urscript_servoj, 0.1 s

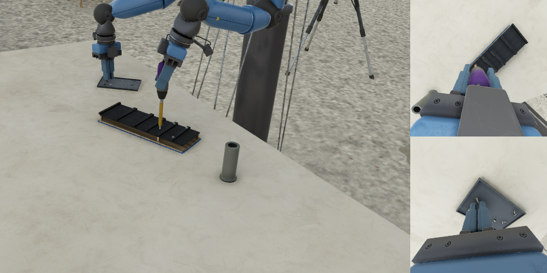R joints 7 1 76 7 -79 -106, 420 -234 30, -1 11 -99, -99 -13 0, 7. L joints 7 0 105 13 -89 -38, 495 218 195, 29 -18 -94, -54 -84 -1, 38. Torso joints 816. Base. Camera 1222 1280 735, -57 -67 -48, -79 61 9
servoj([0.1258, 0.0206, 1.3270, 0.1157, -1.3776, -1.8474]) # right
rq_move(237) # right
servoj([0.1219, -0.0035, 1.8412, 0.2202, -1.5592, -0.6632]) # left
rq_move(153) # left
set_torso([0.816])
set_base([0.000, 0.000, 0.0000])

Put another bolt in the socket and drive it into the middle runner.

servoj([0.1264, 0.0196, 1.3281, 0.1163, -1.3770, -1.8478]) # right
rq_move(210) # right
servoj([0.1221, -0.0054, 1.8438, 0.2203, -1.5593, -0.6632]) # left
rq_move(180) # left
